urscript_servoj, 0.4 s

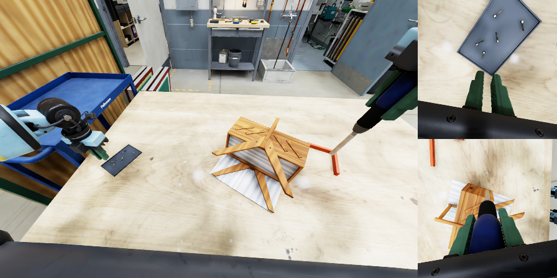R joints 158 58 -106 102 -66 104 134, 453 -338 375, 0 0 -100, -100 1 0, 34. L joints 108 70 -90 99 -94 82 25, 485 434 95, -1 -1 -100, -6 -100 1, 12. Torso joints 399. Base. Head 3 48. Camera 196 4 542, 67 4 -74, 5 -100 0
servoj([2.7614, 1.0195, -1.8518, 1.7767, -1.1434, 1.8180, 2.3322]) # right
rq_move(175) # right
servoj([1.8886, 1.2252, -1.5692, 1.7204, -1.6399, 1.4364, 0.4434]) # left
rq_move(226) # left
set_torso([0.399])
set_base([0.000, 0.000, 0.0000])
set_head([0.0546, 0.8353])

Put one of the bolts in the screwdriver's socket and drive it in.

servoj([2.7591, 1.0198, -1.8529, 1.7775, -1.1441, 1.8166, 2.3321]) # right
rq_move(199) # right
servoj([1.7851, 1.1926, -1.6019, 1.6440, -1.6877, 1.3026, 0.4031]) # left
set_torso([0.400])
